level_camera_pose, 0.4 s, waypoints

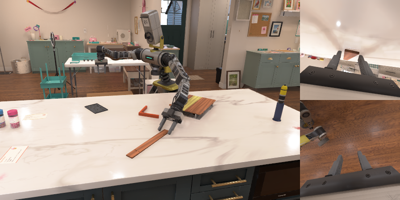R -435 447 1963, 1 100 -1, -96 0 -28, 46. L 89 543 1032, -47 61 -64, 80 0 -60, 52. Base. Camera 559, 1 34 94, 100 -2 0
R391612741501600499404500472046 L522636508453561436580500440052 B500500500

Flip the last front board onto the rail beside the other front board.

L522636508453561436580500440045
